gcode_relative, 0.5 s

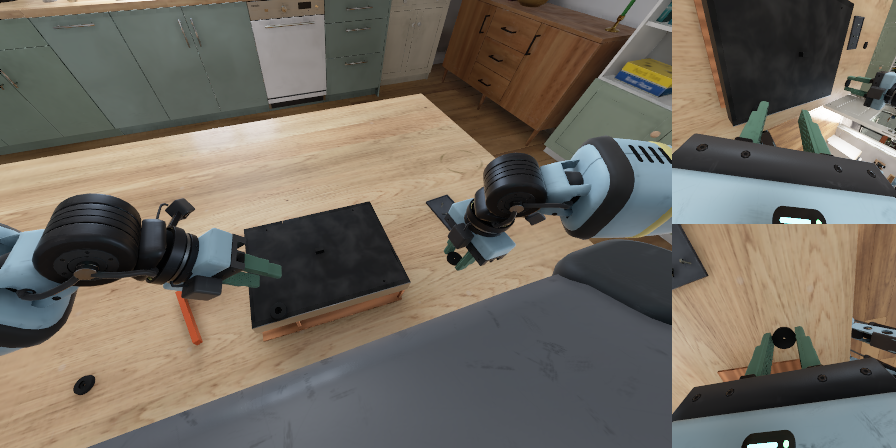R 343 -346 96, 0 -1 -100, -100 0 0, 31. L 382 36 182, -2 -61 -79, -21 -77 60, 43. Base. Head -18 53. Camera 181 -23 551, 57 -19 -80, -32 -95 0

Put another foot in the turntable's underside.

T1 G91 G1 X26.5 Y97.7 Z38.2 A4.9 B-0.1 C-0.1 S28.4
T2 G91 G1 X35.8 Y12.4 Z44.4 A-37.8 B8.4 C1.6 S43.2
